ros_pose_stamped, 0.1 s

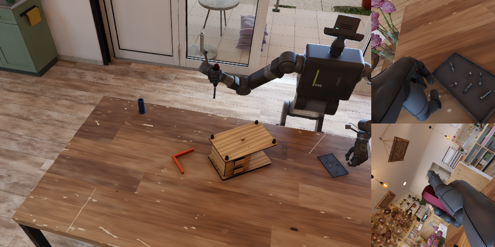R 242 -541 1179, 30 91 30, 92 -35 15, 0, tips 64 97 78, 21 40 86, 5 32 74, -10 30 69, -29 42 75. L 342 177 788, 5 -27 -96, -98 -18 0, 4, tips 18 -33 106, 18 -61 108, 7 -43 74, -9 -40 66, -21 -39 60. Base. Camera 1574 -375 2065, -70 -20 -69, -27 96 -1
right_pose: {position: {x: 0.2417, y: -0.5408, z: 1.1790}, orientation: {x: -0.453, y: -0.383, z: -0.687, w: 0.420}}
right_gripper: {position: 0.0000}
right_thumb: {thumb_x: 0.0645, thumb_y: 0.0968, thumb_z: 0.0779}
right_index: {index_x: 0.0212, index_y: 0.0396, index_z: 0.0857}
right_middle: {middle_x: 0.0054, middle_y: 0.0320, middle_z: 0.0744}
right_ring: {ring_x: -0.0105, ring_y: 0.0303, ring_z: 0.0689}
right_little: {little_x: -0.0285, little_y: 0.0424, little_z: 0.0748}
left_pose: {position: {x: 0.3418, y: 0.1766, z: 0.7883}, orientation: {x: 0.761, y: -0.633, z: 0.108, w: 0.088}}
left_gripper: {position: 0.0038}
left_thumb: {thumb_x: 0.0176, thumb_y: -0.0332, thumb_z: 0.1064}
left_index: {index_x: 0.0183, index_y: -0.0608, index_z: 0.1078}
left_middle: {middle_x: 0.0067, middle_y: -0.0433, middle_z: 0.0742}
left_ring: {ring_x: -0.0095, ring_y: -0.0404, ring_z: 0.0661}
left_little: {little_x: -0.0212, little_y: -0.0390, little_z: 0.0598}
base: {forward: 0.0000, left: 0.0000, turn_left: 0.000}

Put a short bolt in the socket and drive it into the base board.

right_pose: {position: {x: 0.2417, y: -0.5405, z: 1.1796}, orientation: {x: -0.455, y: -0.384, z: -0.686, w: 0.419}}
right_thumb: {thumb_x: 0.0644, thumb_y: 0.0952, thumb_z: 0.0803}
right_index: {index_x: 0.0213, index_y: 0.0384, index_z: 0.0812}
right_middle: {middle_x: 0.0048, middle_y: 0.0328, middle_z: 0.0684}
right_ring: {ring_x: -0.0109, ring_y: 0.0314, ring_z: 0.0642}
right_little: {little_x: -0.0286, little_y: 0.0420, little_z: 0.0724}
left_pose: {position: {x: 0.3433, y: 0.1649, z: 0.7847}, orientation: {x: 0.767, y: -0.627, z: 0.109, w: 0.086}}
left_gripper: {position: 0.0044}
left_thumb: {thumb_x: 0.0177, thumb_y: -0.0326, thumb_z: 0.1065}
left_index: {index_x: 0.0178, index_y: -0.0601, index_z: 0.1076}
left_middle: {middle_x: 0.0067, middle_y: -0.0433, middle_z: 0.0743}
left_little: {little_x: -0.0210, little_y: -0.0390, little_z: 0.0599}
base: {forward: 0.0001, left: 0.0000, turn_left: 0.000}
